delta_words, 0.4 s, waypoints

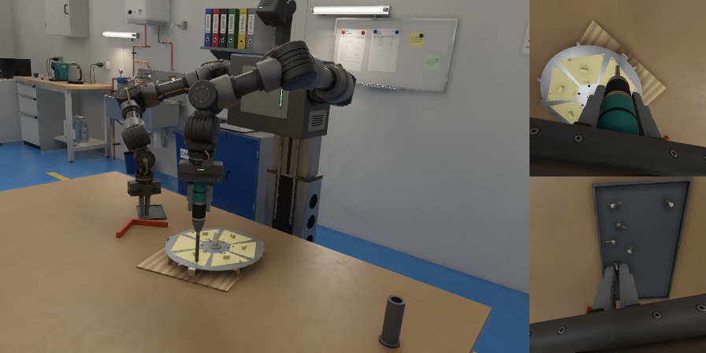R -404 578 1490, 0 100 0, 86 0 52, 7. L -145 388 1072, -1 100 -1, -99 -1 -12, 36. Base. Camera 1353, 2 26 96, 100 -7 0

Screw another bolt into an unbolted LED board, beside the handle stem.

R down 1 away 1 tipaway 0 close 7 L left 1 down 3 away 1 tipaway 0 close 36
